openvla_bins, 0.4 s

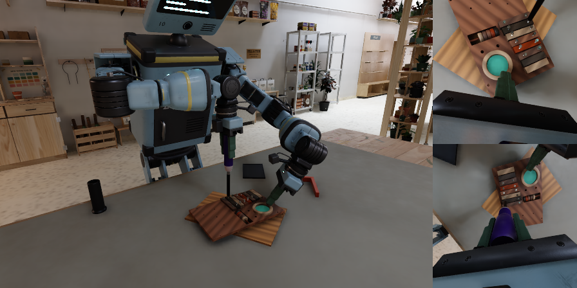R 38 27 787, 5 94 33, 48 26 -84, 34. L 176 185 791, -50 80 32, 12 -31 94, 0. Base. Camera 472, -3 -95 -31

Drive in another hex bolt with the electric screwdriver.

128 128 128 128 128 128 47 128 128 128 128 128 128 0 128 128 128
